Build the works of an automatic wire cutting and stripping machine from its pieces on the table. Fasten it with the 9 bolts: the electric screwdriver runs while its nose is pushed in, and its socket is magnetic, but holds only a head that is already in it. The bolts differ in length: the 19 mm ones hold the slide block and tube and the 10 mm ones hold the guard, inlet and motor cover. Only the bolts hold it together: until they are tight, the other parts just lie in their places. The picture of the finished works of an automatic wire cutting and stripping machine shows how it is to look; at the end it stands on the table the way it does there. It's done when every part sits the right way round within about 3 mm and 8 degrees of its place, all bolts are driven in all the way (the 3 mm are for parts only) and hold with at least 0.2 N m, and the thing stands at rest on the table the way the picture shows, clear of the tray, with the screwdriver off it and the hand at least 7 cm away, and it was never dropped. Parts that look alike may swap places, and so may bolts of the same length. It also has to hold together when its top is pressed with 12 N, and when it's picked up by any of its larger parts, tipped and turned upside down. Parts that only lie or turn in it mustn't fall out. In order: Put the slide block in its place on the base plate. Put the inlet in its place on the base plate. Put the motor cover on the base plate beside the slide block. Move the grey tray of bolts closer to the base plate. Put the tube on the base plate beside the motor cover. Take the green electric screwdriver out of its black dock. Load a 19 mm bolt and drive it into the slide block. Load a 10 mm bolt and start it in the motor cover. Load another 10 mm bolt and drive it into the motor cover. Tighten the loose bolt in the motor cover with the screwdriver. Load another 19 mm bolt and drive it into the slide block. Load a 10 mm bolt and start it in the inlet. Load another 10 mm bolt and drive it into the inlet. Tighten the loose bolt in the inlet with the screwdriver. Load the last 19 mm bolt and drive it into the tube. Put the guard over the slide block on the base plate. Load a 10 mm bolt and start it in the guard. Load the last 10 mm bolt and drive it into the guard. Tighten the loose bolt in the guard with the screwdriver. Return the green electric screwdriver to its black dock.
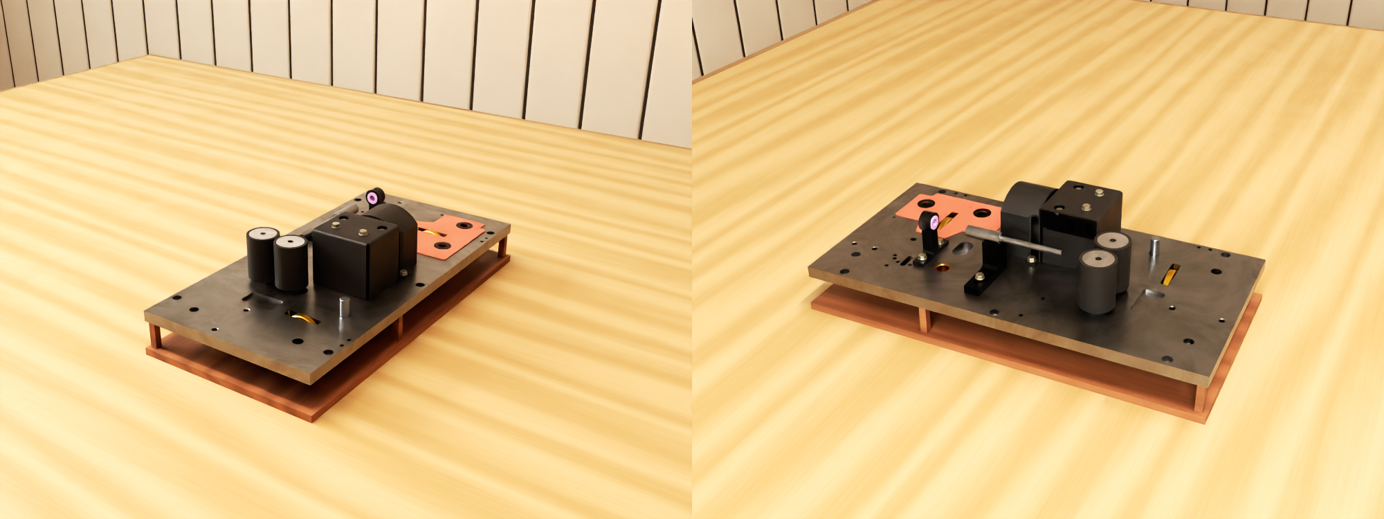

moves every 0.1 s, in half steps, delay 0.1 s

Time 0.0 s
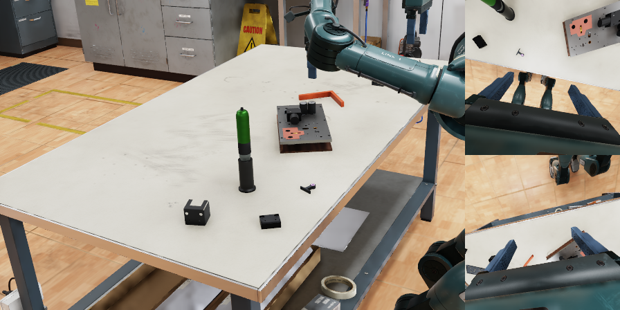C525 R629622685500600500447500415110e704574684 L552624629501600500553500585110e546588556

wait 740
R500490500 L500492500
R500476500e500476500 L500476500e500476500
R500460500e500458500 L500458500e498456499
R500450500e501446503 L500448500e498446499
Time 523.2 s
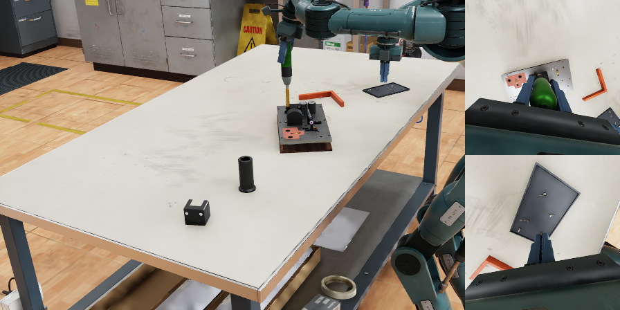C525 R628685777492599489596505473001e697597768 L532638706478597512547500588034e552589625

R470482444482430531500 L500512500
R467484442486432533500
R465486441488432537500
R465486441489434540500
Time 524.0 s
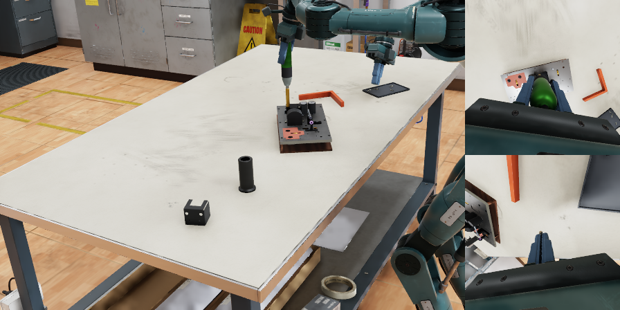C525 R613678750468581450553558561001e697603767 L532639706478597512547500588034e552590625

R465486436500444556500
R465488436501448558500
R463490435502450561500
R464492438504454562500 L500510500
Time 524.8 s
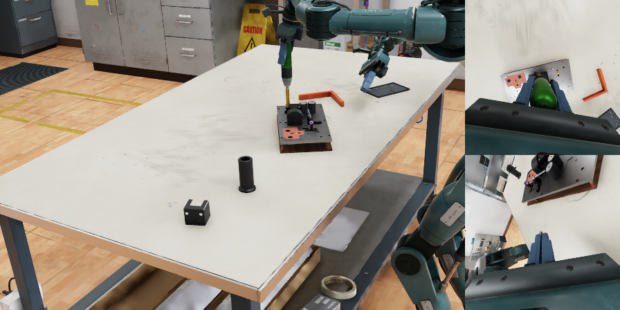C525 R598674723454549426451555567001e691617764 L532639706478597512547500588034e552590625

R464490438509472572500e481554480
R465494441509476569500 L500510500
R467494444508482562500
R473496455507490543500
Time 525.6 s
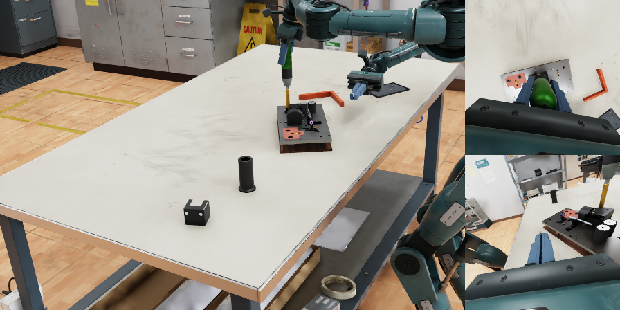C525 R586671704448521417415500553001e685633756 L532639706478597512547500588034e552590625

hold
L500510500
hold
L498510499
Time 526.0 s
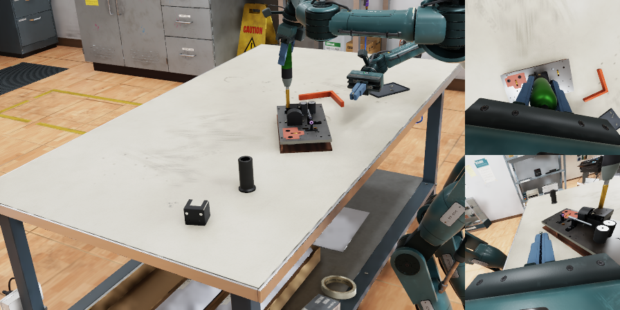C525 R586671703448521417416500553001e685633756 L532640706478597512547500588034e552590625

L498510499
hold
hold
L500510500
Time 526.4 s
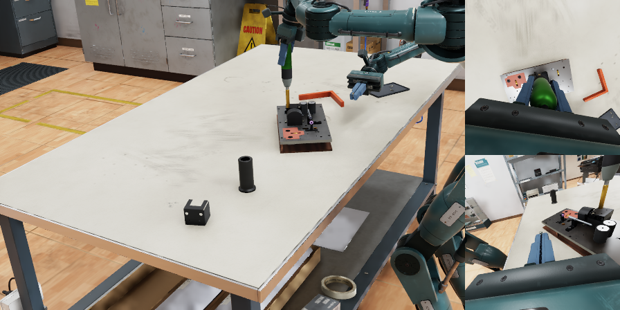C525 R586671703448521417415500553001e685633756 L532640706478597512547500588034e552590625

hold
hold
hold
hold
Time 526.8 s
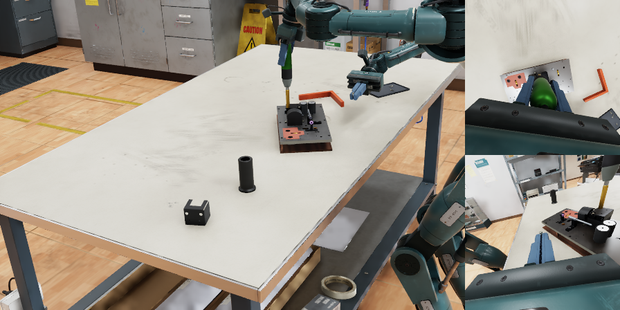C525 R586671704448521417415500553001e685633756 L532640706478597512547500588034e552590625

L498510499
hold
L500510500
hold
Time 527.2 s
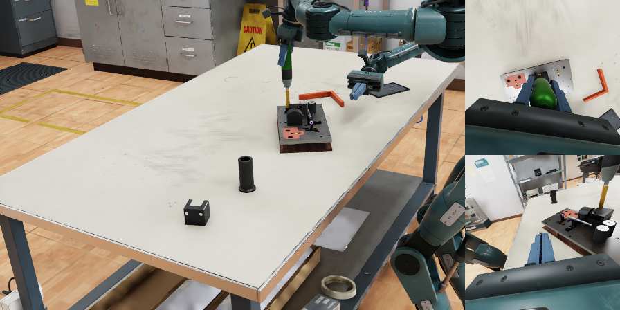C525 R586671704448521417415500553001e685633756 L532640706478597512547499588034e552591625

hold
hold
hold
hold
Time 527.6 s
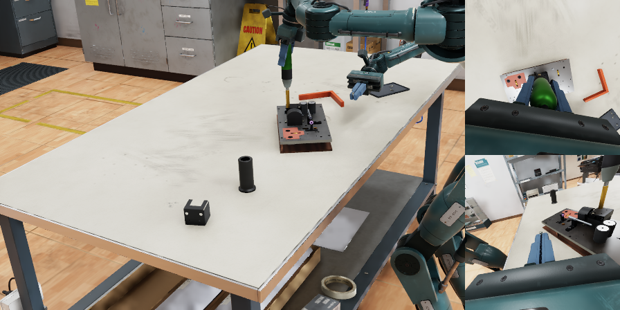C525 R586671704448521417415500553001e685633756 L532640706478597512547500588034e552591625

hold
hold
hold
hold
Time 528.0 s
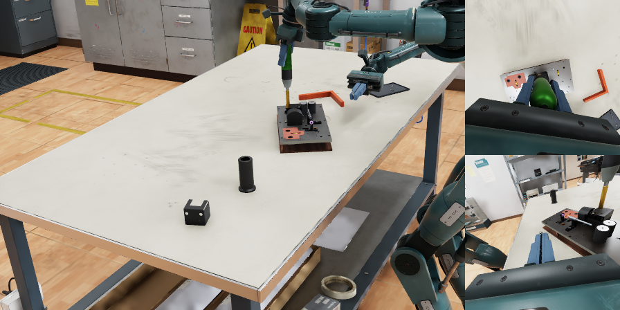C525 R586671703448521417415500553001e685633756 L532640706478597512547500588034e552591625

L500508500500502500500
hold
hold
hold
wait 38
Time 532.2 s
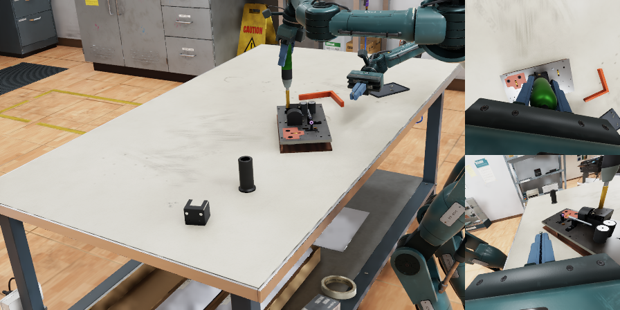C525 R586671704448521417415500553001e685633756 L532640706478597512547500588034e552591625

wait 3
L498504499
L500492500
L500476500
L503452499
L513432498500508500500
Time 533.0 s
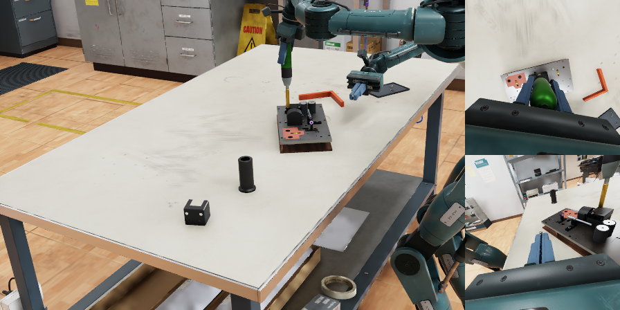C525 R586671704448521417415500553001e685633756 L532633706478597512548500588034e552588625

L538438499499528497500
L563452499496544495500
L582464501495554497500
L595472504497556498500
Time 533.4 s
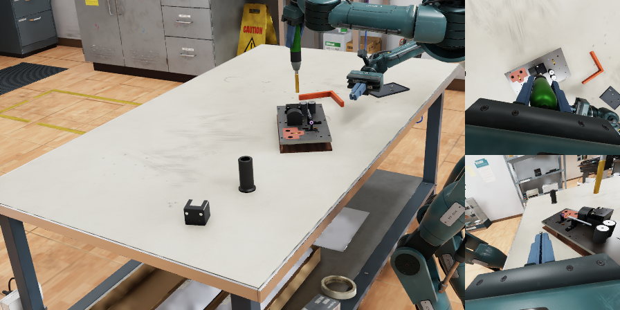C525 R586671704448521417415500553001e685633756 L544625706484598515571500570034e551583623

L597480503499556497500
L599486504501556498500
L602492503501554498500
L604496504503554499500
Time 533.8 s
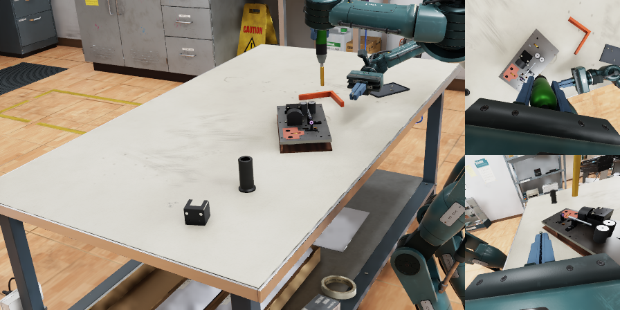C525 R586671704448521417415500553001e685633756 L569622707494598521595500530034e552583624

L596504505503554499500
L583512504504550500500
L561522503503536499500
L537522500503522499500
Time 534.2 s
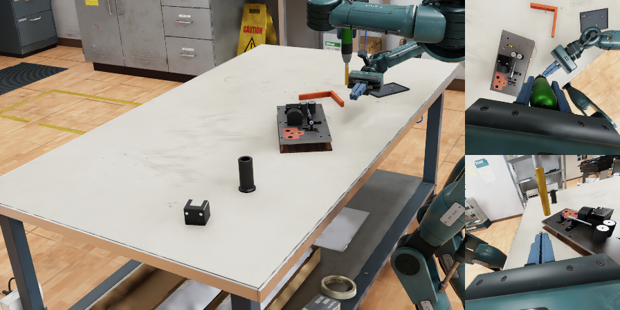C525 R586671704448521417415500553001e685633756 L584624708501597525600499500034e553585627

L516512500
L504502500500502500500
hold
hold
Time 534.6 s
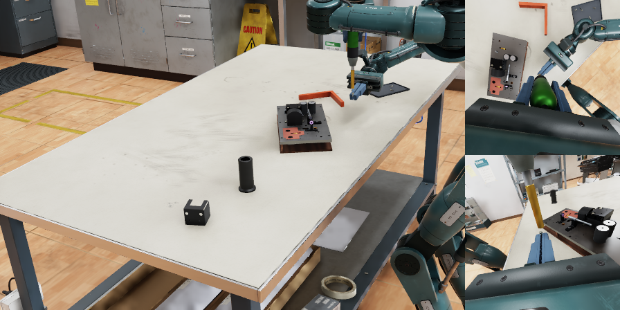C525 R586671704448521417415500553001e685633756 L586626708502597525600499496034e553586627

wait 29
L500506496
L500516493
L500518493
L500510496
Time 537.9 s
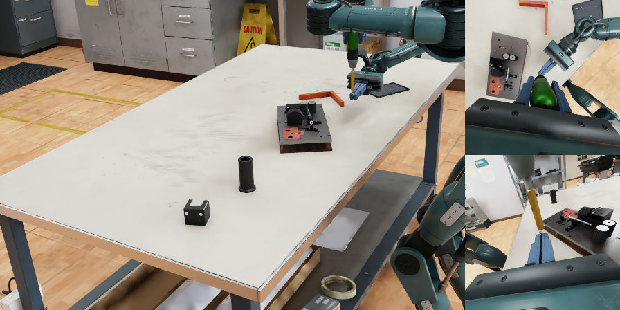C525 R586671704448521417415500553001e685633756 L586629707502597525600499496034e552588626

L501504498
L500500500
hold
L498500499
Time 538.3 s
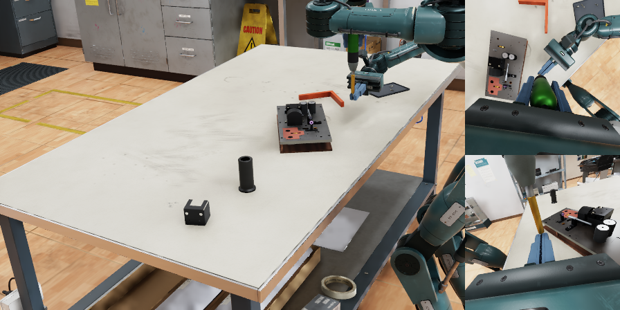C525 R586672704448522418416500553001e685633756 L586630707502597525600499496034e552588626

L499500497
L500500496
L503500495
L505500496
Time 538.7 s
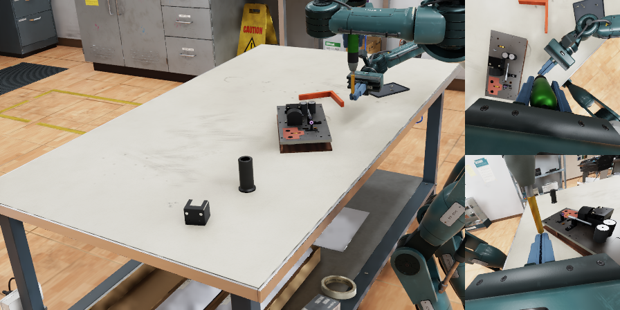C525 R586672703448522417415500553001e685633756 L586630706502597525600499496034e552589626

L504498500
L503498502
hold
L501500503
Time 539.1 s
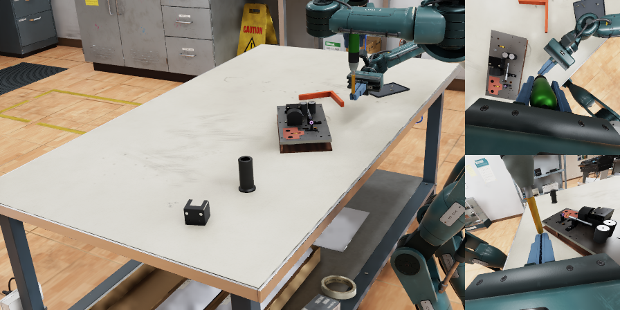C525 R586671704448521417415500553001e685633756 L587630706501597525600500496034e552588626

L497500501501484498500
L495500497501466498500
L495500497501452498500
R500498500 L494500499500446500500
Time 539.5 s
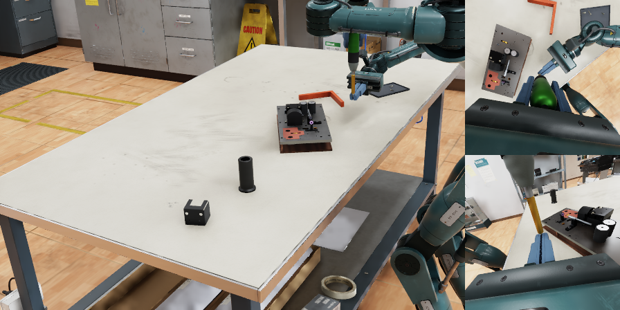C525 R586672704448522417415500553001e685633756 L586630706496597525598499518034e553587627

L496500500500446500500
L497500498500446500500
L498500496500444500500
L498498496500444500500
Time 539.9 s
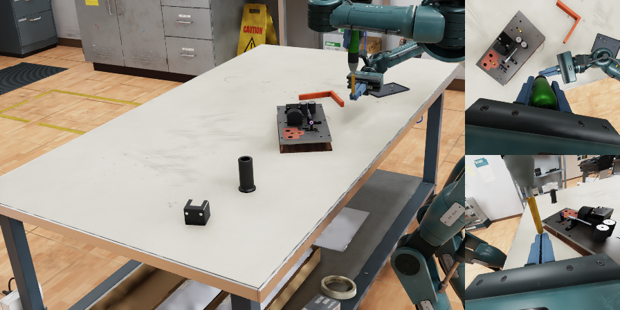C525 R586672704448522417415500553001e685633756 L585630706486597521582499557034e554585630

L498500496500446500500
L496500495498446499500
L496498495498446499500
L498498496500446500500
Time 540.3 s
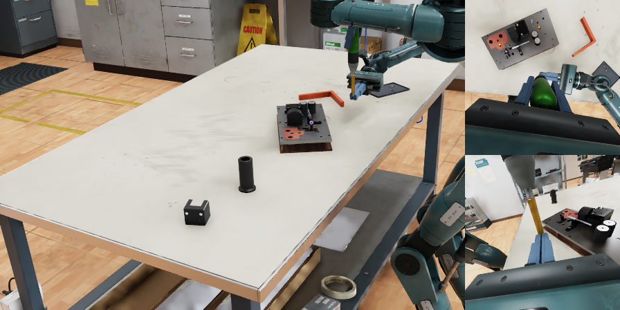C525 R586671704448521417415500553001e685633756 L584630705479597512548499588034e556584634

L500498496500454500500
L501498498499466502500
L500498500500496500500
L502498501500528500500
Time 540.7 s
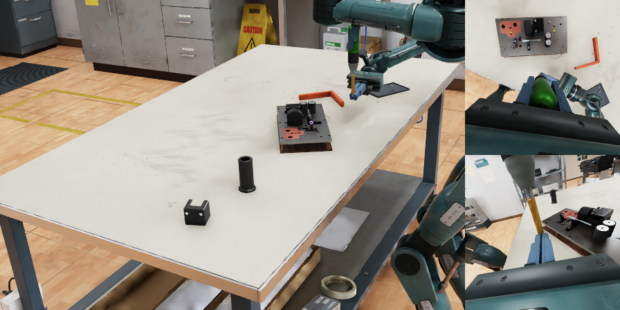C525 R586671704448521417416500554001e685633756 L584630705477597509536500593034e558583636

L503496502500546500500
L502496504498552499500
L502496504498556499500
L502496504500556500500
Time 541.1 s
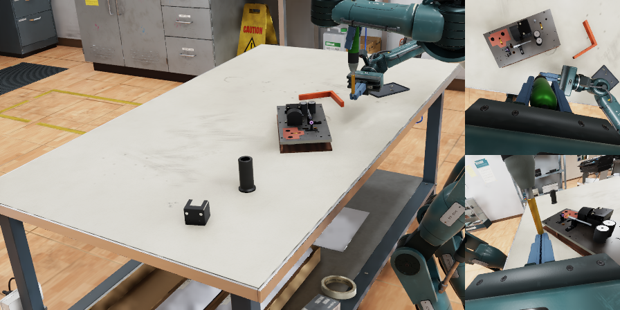C525 R586671704448521417416500553001e685633756 L584630706482597518569500572034e556584632

L503496502500552500500
L503498502500546500500
L504498500500528500500
L503498499498506499500
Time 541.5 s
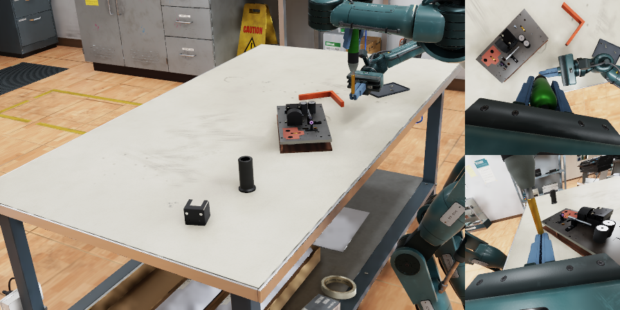C525 R586671704448521417416500553001e685633756 L585630706488597522586499551034e554585629

L501498498498496499500
hold
hold
hold
hold
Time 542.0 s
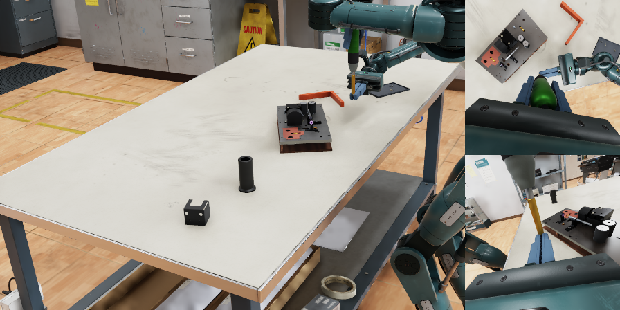C525 R586671704448521417415500553001e685633756 L585630706487597522585499553034e554585629

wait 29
R500500500500500500515
R500500500500500500508
hold
hold
R502500504 L500494500
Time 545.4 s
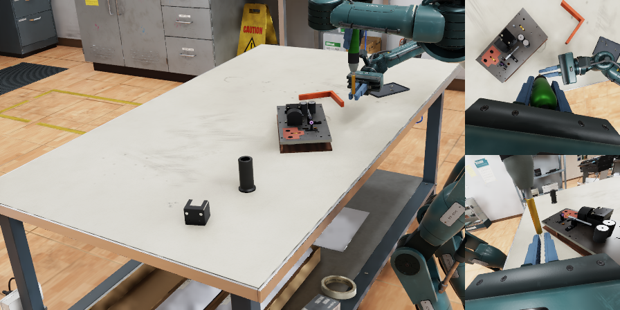C525 R586671704448521417415500553009e685633756 L585630706488597521585499553034e554585630

R512496516 L501482498
R522494533501502494503 L496468495
R532496548505504480500 L479458488502500501500
R541500558506508465500 L457460478
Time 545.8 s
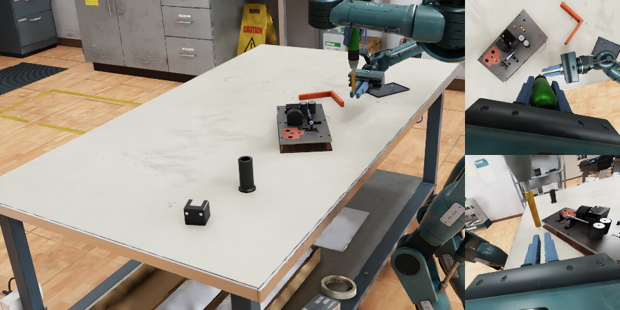C525 R589671709448524418416503554012e689629759 L584626705488597521585499552034e553582628

R550502570508512449500 L434472467
R558506579510518441504 L422490460
R559510587514524439500 L418506458
R557512590514528439500 L423516458
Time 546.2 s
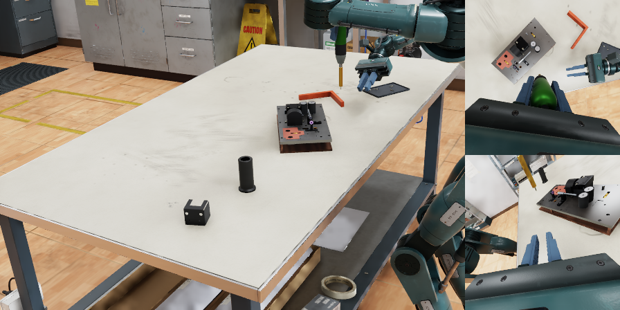C525 R601672725453549427429528564016e697614764 L569622698488597522585499553034e549583615

R558512593516532440500 L428518461
R561516595518534441504 L432520461
R564518594520538445500 L435522461
R565520592521542447500 L437528462
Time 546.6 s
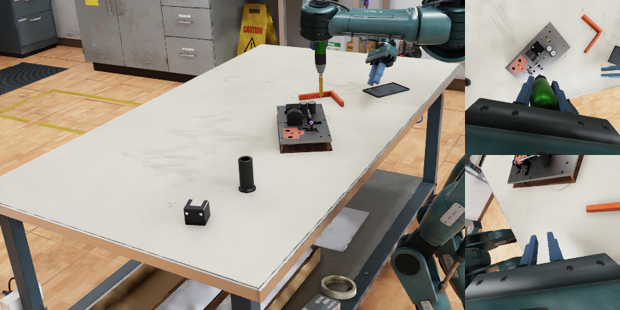C525 R614675745465576445464543583020e703604766 L554626689488597522585499552034e546587603

R566518591524546449500 L448536470
R564520590527548453504 L464546479
R562520589529550457500e512480500 L483550490
R560520585532552461500 L495552497
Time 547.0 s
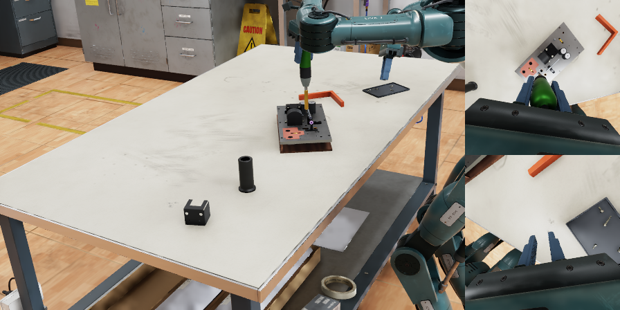C525 R628679765481594471510531594024e707600765 L544635683487597522585499553034e546592596

R553520576532548468500 L502548501
R544522560528542475500 L502536501
R529524542521530484500 L502518501
R516524525512516491505
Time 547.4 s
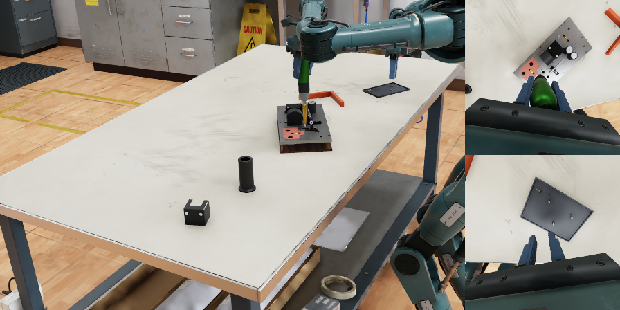C525 R639684781498600497548503588024e707599765 L544645684487597522585499553034e546596596

R507516511506508494500
hold
R498498499500500500497
R498498499
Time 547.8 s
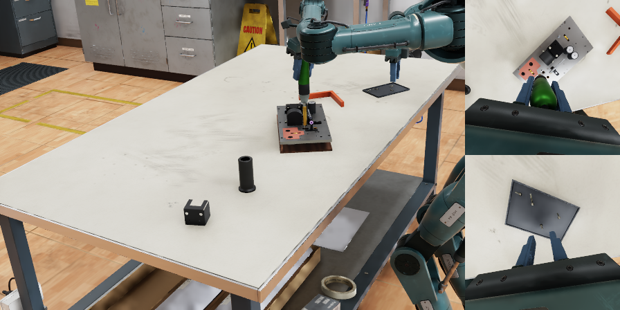C525 R640686783500600500551500586029e706600766 L544645684488597522585499553034e546596596

hold
hold
hold
hold
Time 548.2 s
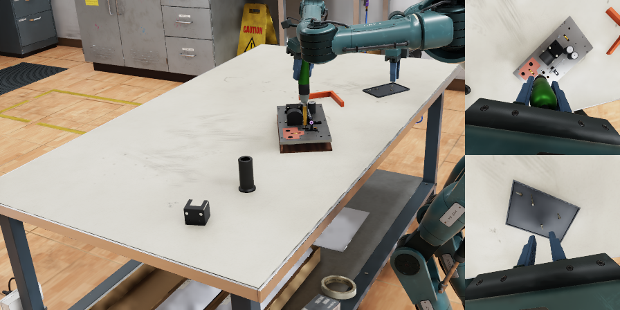C525 R640686783500600500551500586026e706600766 L544645684488597522585499553034e546596596

hold
hold
hold
hold
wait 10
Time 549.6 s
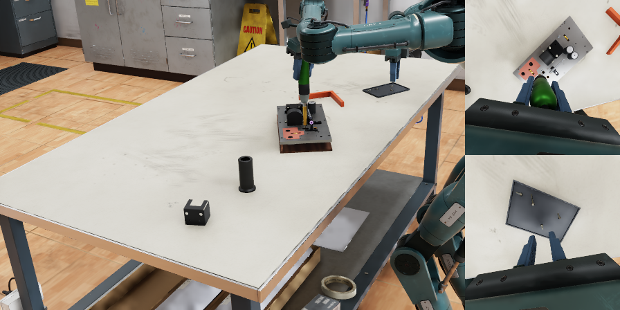C525 R640686783500600500551500586026e706600766 L544645684488597522585499553034e546596596

hold
hold
hold
hold
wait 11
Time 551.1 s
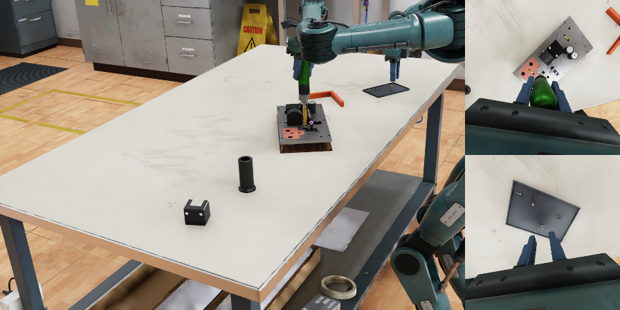C525 R640686783500600500551500586026e706600766 L544645684488597522585499553034e546596596

hold
hold
hold
hold
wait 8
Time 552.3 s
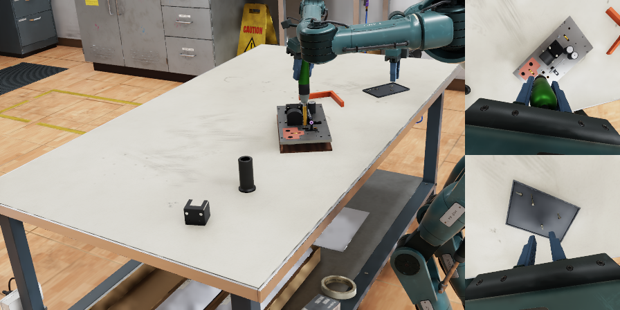C525 R640686783500600500551500586026e706600766 L544645684488597522585499553034e546596596

hold
hold
hold
hold
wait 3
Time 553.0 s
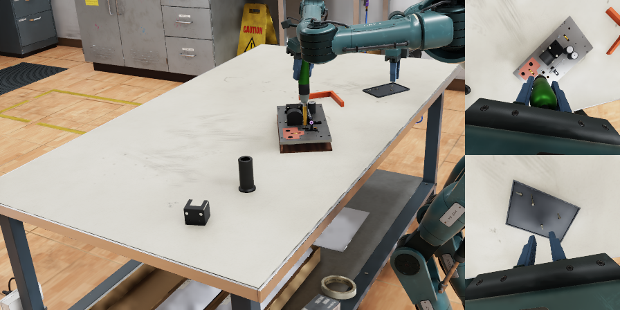C525 R640686783500600500551500586026e706600766 L544645684488597522585499553034e546596596

hold
hold
hold
hold
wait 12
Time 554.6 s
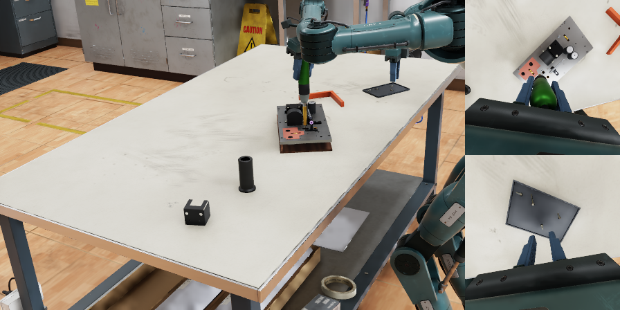C525 R640686783500600500551500586026e706600766 L544645684488597522585499553034e546596596

hold
hold
hold
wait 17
R500500500500500500494
